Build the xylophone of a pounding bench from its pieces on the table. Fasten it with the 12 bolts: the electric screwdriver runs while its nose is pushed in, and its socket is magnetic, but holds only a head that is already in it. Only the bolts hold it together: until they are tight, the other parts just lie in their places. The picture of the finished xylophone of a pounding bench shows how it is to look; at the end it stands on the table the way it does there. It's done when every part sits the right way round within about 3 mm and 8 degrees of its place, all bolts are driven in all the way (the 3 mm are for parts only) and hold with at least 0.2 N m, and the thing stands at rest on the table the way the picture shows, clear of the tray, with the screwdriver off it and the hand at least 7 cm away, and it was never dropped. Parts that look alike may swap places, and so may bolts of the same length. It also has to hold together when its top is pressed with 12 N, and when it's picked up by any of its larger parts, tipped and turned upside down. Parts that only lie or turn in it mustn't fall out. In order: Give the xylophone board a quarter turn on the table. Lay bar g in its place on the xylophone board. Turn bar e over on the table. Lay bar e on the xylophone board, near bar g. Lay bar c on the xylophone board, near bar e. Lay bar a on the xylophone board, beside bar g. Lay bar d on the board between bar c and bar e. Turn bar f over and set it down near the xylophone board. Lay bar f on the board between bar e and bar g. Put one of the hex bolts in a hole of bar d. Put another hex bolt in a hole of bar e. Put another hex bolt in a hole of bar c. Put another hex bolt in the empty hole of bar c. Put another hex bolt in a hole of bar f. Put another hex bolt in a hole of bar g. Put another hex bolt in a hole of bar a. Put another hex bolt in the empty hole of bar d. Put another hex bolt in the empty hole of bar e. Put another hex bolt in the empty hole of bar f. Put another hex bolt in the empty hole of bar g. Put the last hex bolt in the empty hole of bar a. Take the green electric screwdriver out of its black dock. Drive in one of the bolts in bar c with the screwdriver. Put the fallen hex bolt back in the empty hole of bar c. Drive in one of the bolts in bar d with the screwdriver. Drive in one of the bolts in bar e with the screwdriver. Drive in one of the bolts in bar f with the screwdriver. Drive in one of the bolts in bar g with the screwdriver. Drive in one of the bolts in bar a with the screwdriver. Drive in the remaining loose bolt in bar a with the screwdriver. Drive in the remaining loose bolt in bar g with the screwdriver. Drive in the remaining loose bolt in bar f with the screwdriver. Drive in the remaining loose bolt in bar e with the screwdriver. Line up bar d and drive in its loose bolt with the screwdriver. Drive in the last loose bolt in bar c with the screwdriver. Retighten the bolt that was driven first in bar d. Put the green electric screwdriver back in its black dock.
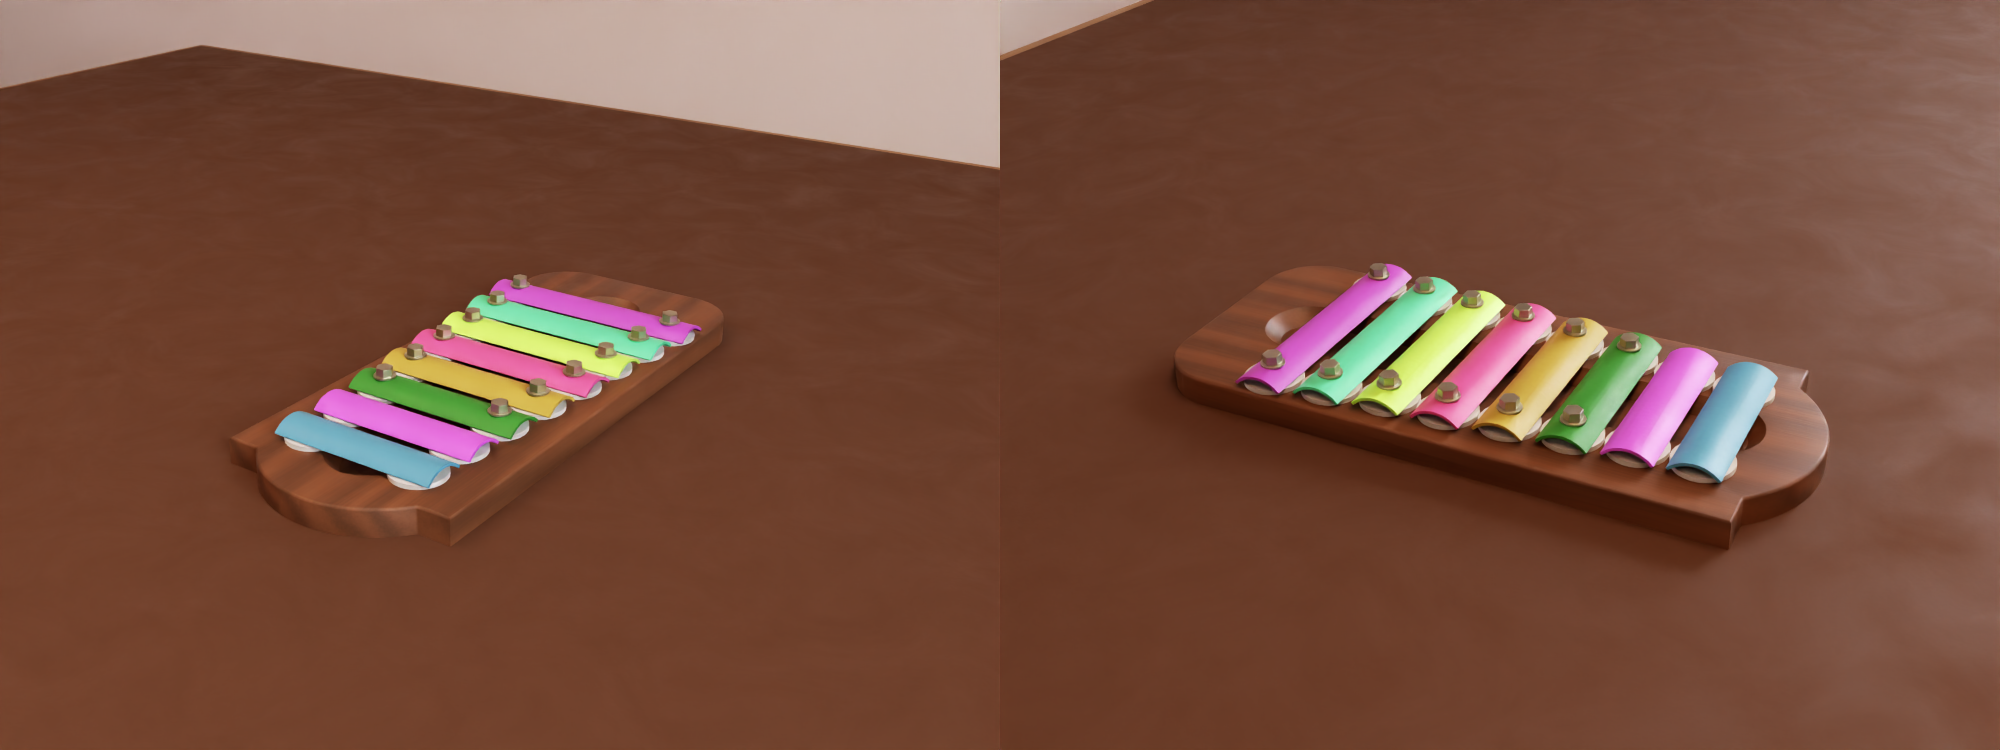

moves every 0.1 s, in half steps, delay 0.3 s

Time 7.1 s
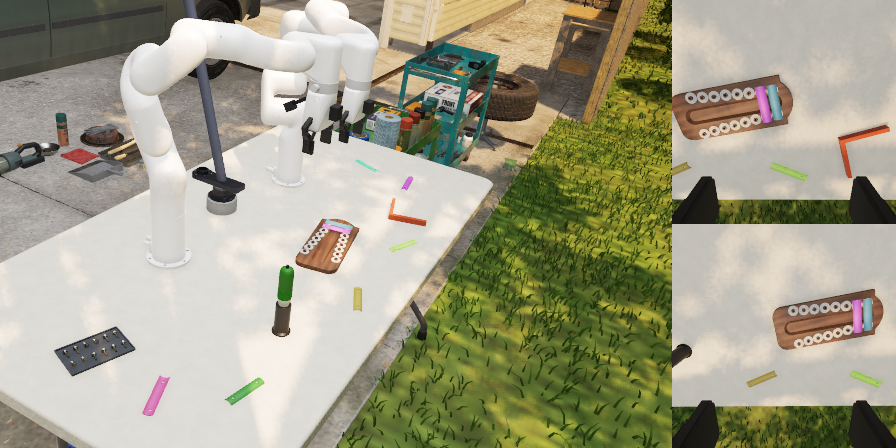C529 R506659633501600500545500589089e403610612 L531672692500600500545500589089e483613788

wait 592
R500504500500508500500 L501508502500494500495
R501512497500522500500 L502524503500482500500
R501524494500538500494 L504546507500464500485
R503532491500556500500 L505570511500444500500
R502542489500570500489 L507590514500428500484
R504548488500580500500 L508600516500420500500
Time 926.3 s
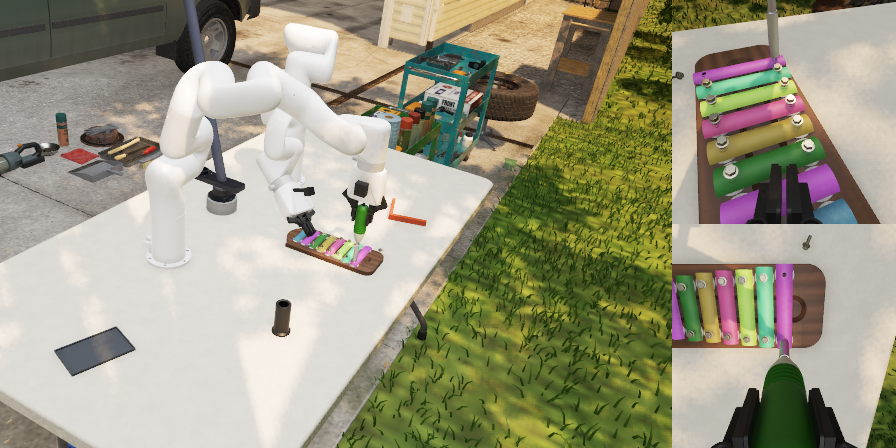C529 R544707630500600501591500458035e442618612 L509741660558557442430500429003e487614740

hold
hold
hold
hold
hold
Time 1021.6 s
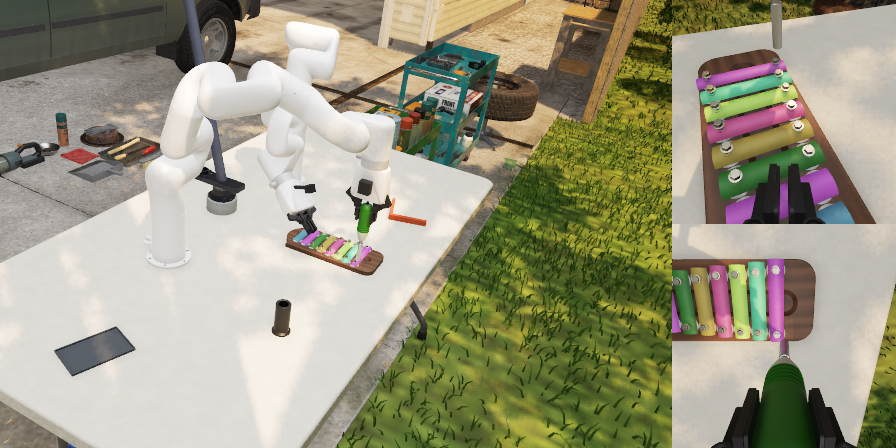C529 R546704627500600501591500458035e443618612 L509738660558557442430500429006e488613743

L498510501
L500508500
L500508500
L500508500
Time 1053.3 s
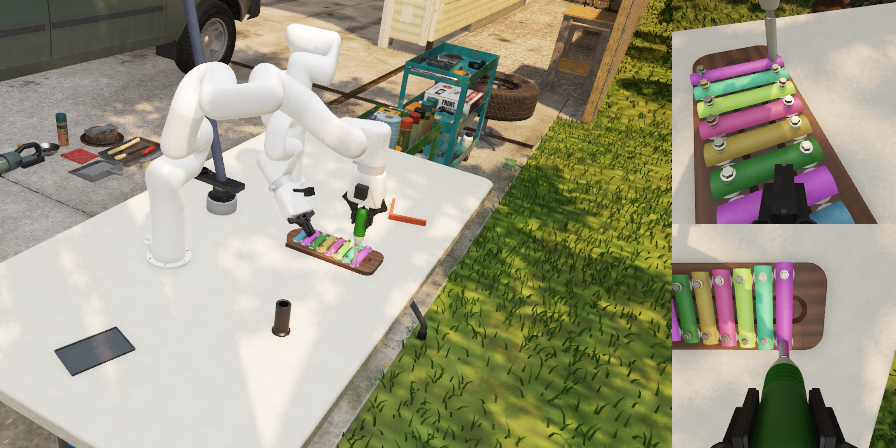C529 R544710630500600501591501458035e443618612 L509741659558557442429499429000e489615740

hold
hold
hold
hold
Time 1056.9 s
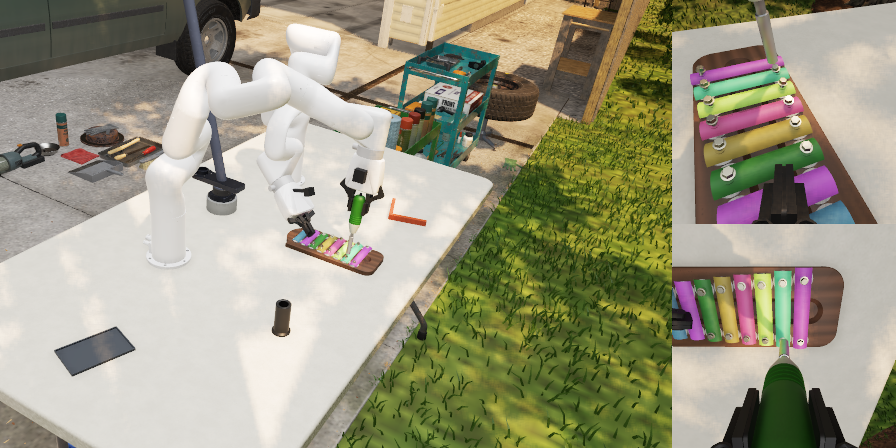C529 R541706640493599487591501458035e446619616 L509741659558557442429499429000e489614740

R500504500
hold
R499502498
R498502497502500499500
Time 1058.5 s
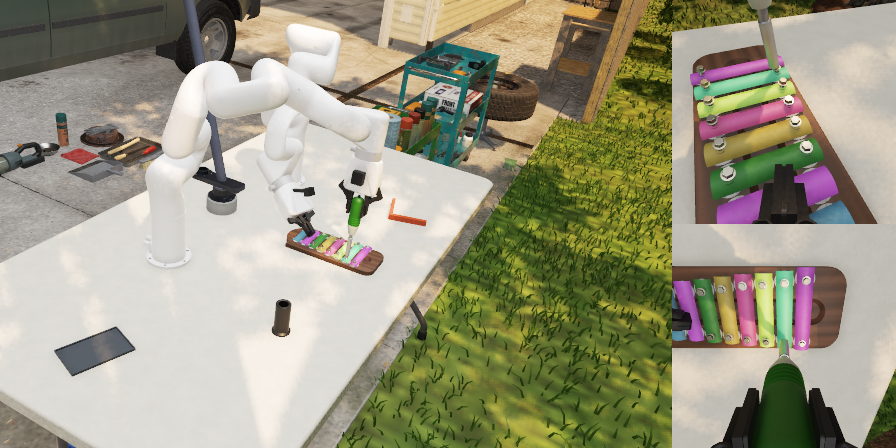C529 R540707639494599489591500458035e445618616 L509741659558557442429499429000e489614740

R497502495503500501500
hold
R496504498503500501500
R497504499504500499500
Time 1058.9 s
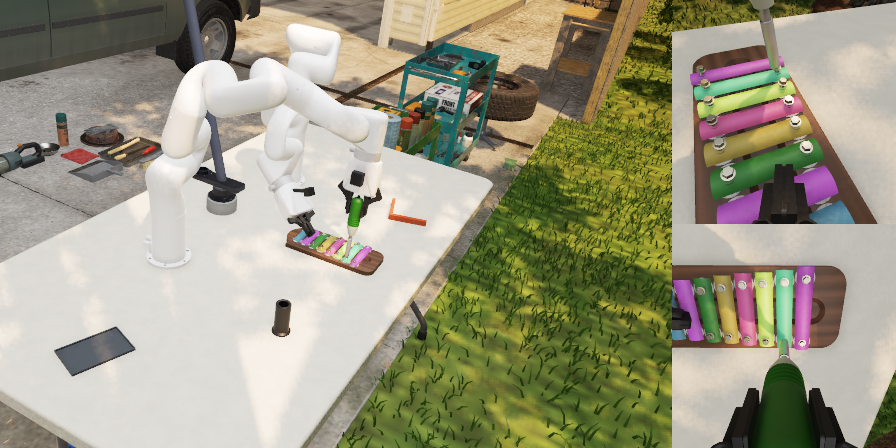C529 R540707638495599490591500458035e444618616 L509741659558557442429499429000e489614740

R498504497
R498504497
R498504497503500501500
R498504497
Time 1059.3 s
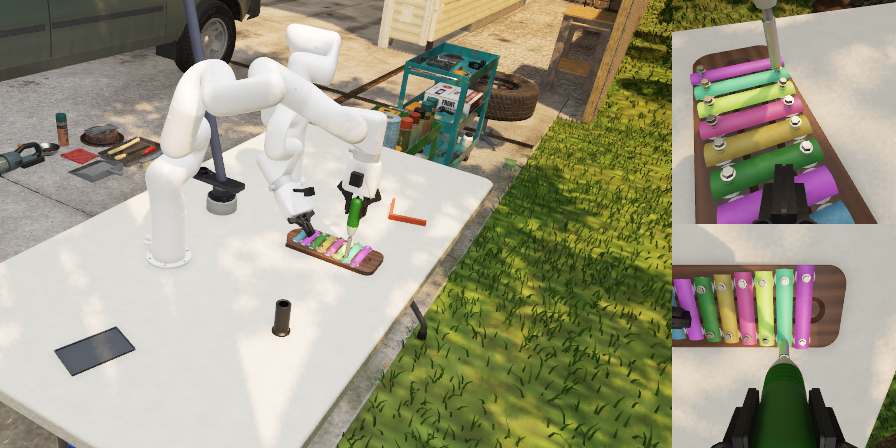C529 R539707638496600492591500458035e443617616 L509741659558557442429499429000e489614740

R498504497503500498500
hold
R499502498504500499500
R499500498
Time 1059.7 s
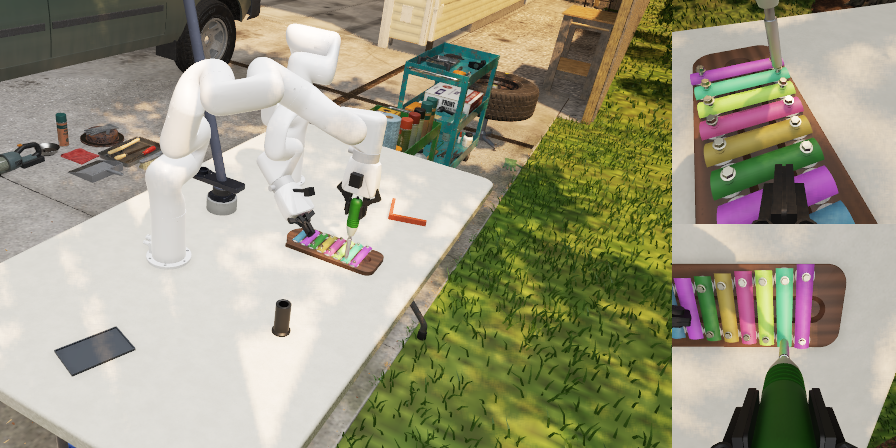C529 R539707637496600493591500458035e442617616 L509741659558557442429499429000e489614740

R497502499503500498500
R497502499
R499502498504500499500
hold
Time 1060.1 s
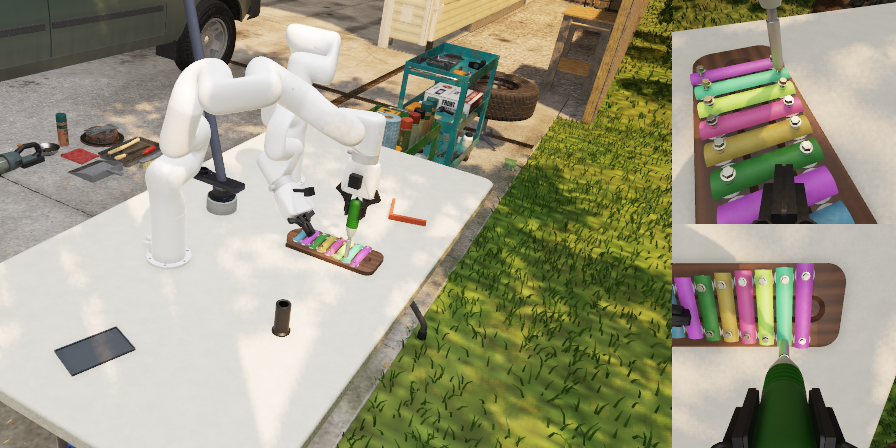C529 R538707636497600494591500458035e441617615 L509741659558557442429499429000e489614740

R499502498
R497502499502500499500
R498502497503500498500
R498502497
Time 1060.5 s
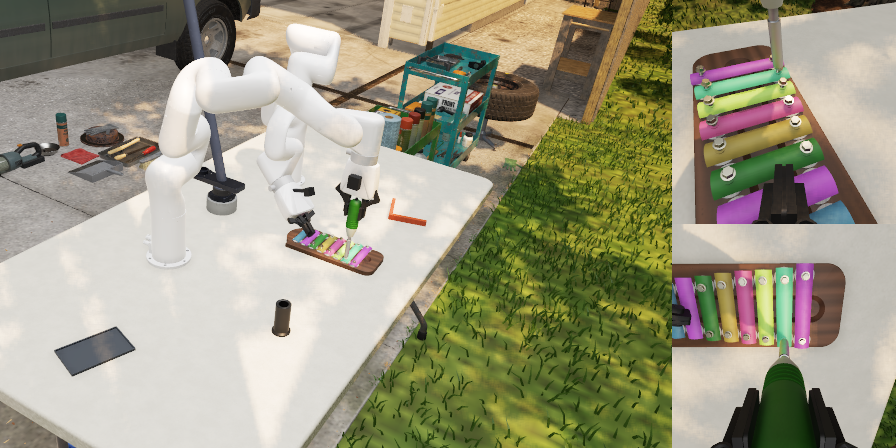C529 R538707635498600496591500458035e440616615 L509741659558557442429499429000e489614740

R499502498503500501500
R499502498
R498502497503500501500
R498502497503500498500
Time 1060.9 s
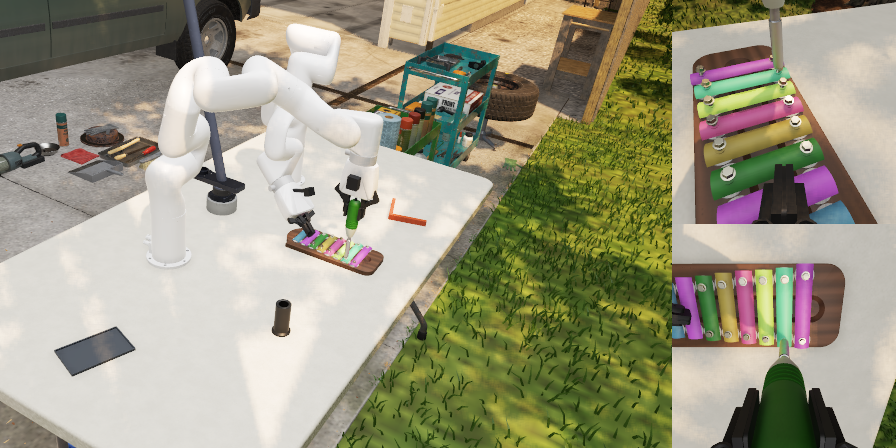C529 R538707635499600497591500458035e439616615 L509741659558557442429499429000e489614740

R498502497
R499500498503500501500
R499502498
R498502497502500499500
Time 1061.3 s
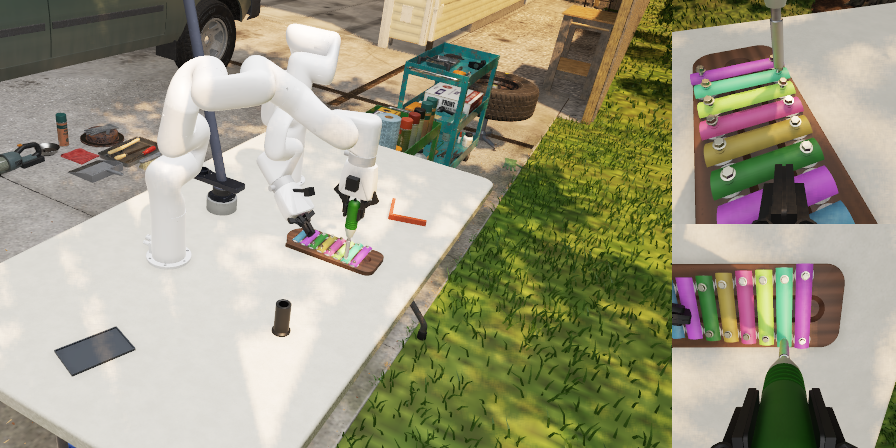C529 R537707634500600499591500458035e438615615 L509741659558557442429499429000e489614740

R498502497502500499500
R498502497
R498502497503500501500
R498502497
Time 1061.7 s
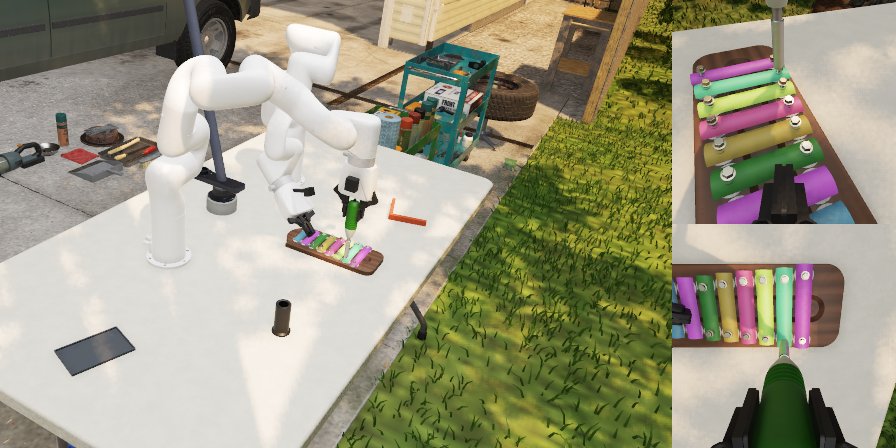C529 R537707634500600500591500458035e437615615 L509741659558557442429499429000e489614740

R499502496503500501500
R498502497
R498502497502500499500
R498502497502500499500
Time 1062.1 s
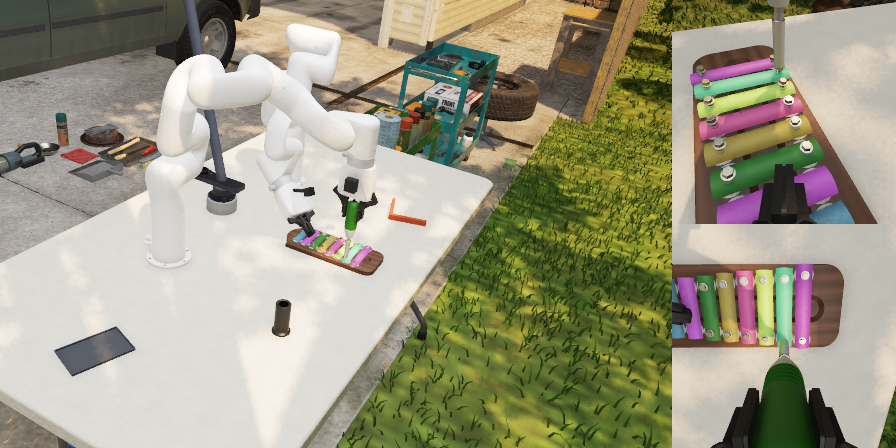C529 R537707633501600502591500458035e436615615 L509741659558557442429499429000e489614740

R499500496
R499500496
R498500497502500499500
R498500497
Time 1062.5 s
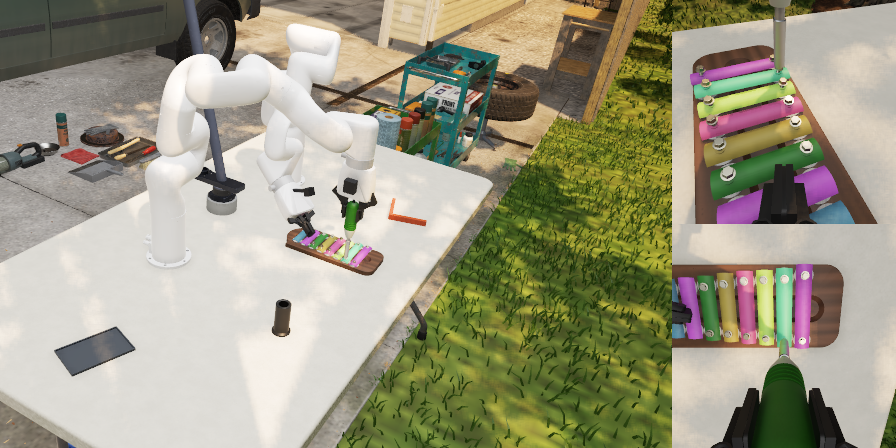C529 R537707632502600504591500458035e435614615 L509741659558557442429499429000e489614740

R498500497
R499500496500500500500
R498500494503500501500
hold
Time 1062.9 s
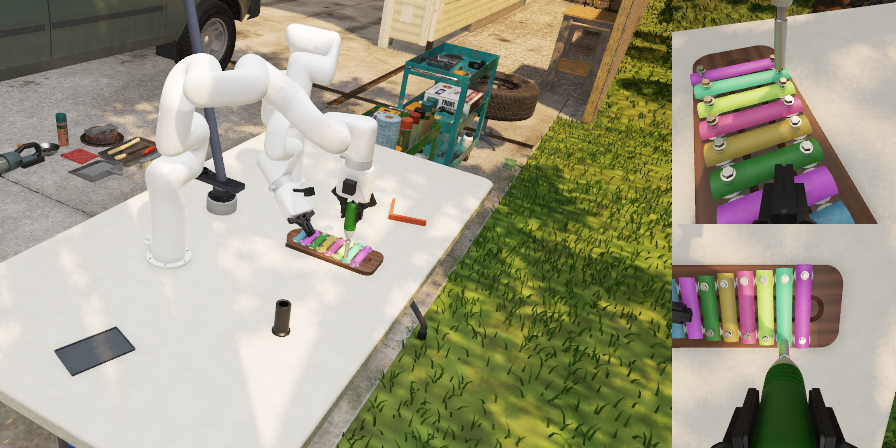C529 R536707632502600505591500458035e434614615 L509741659558557442429499429000e489614740

R498500497500500500500
hold
hold
hold
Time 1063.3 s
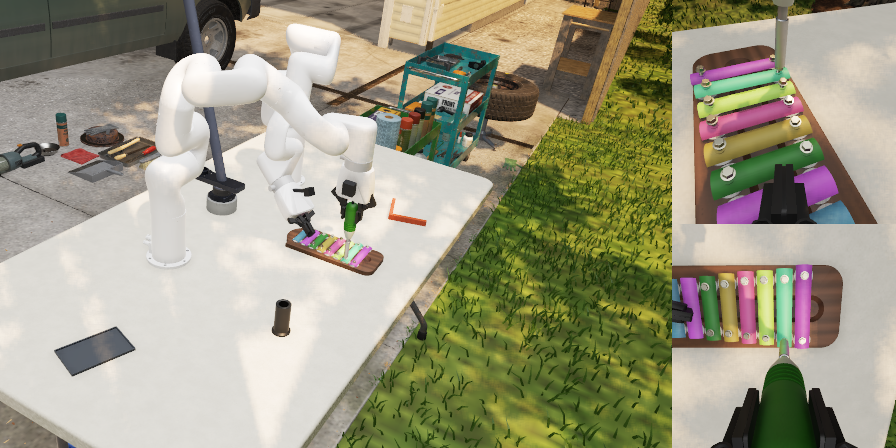C529 R536707631503600507591500458035e434614615 L509741659558557442429499429000e489614740

hold
hold
hold
hold
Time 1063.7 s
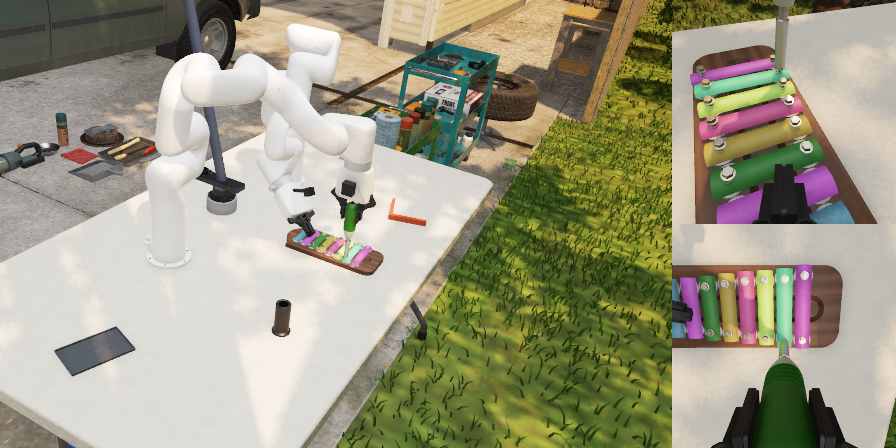C529 R536707631503600507591500458035e433614615 L509741659558557442429499429000e489614740

hold
hold
hold
hold
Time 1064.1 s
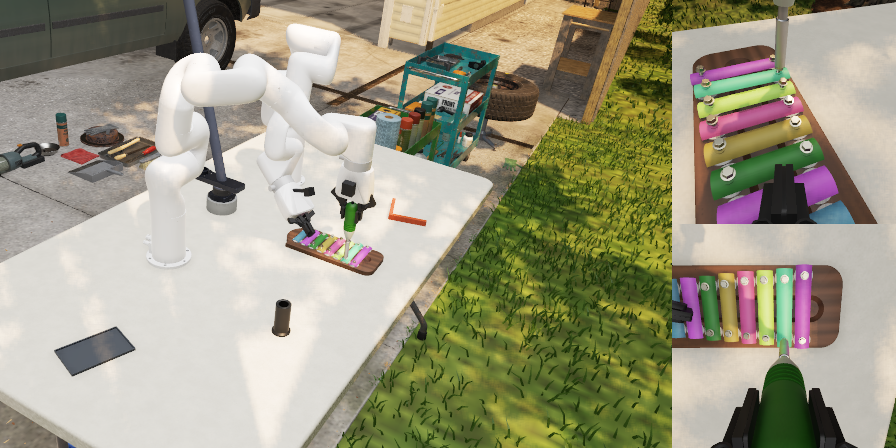C529 R536707631503600507591500458035e433614615 L509741659558557442429499429000e489614740

hold
hold
hold
hold
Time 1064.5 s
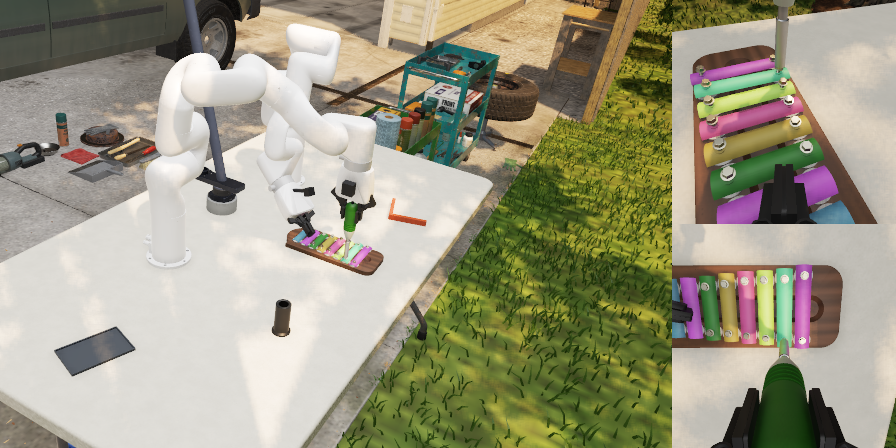C529 R536707631503600507591500458035e433614615 L509741659558557442429499429000e489614740

hold
hold
hold
hold
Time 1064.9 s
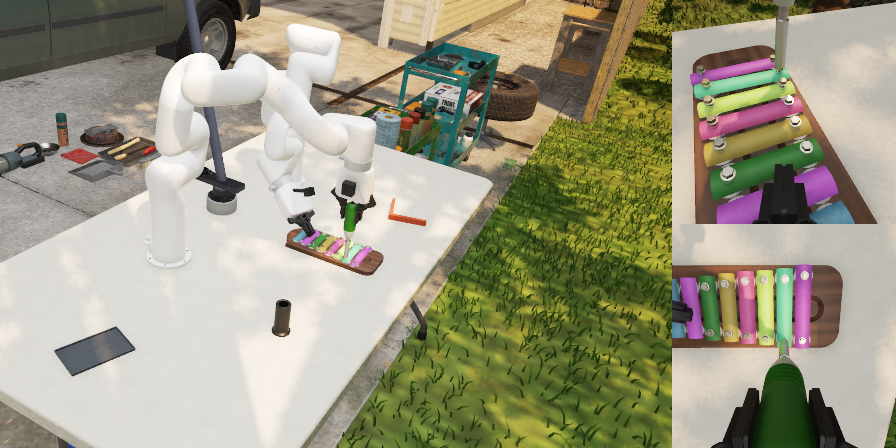C529 R536707631503600507591500458035e433614615 L509741659558557442429499429000e489614740

hold
hold
hold
hold
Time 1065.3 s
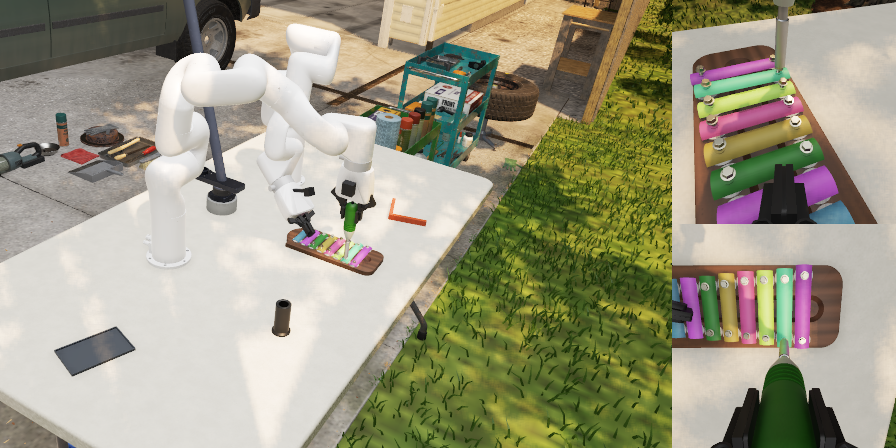C529 R536707631503600507591500458035e433614615 L509741659558557442429499429000e489614740

hold
hold
hold
hold
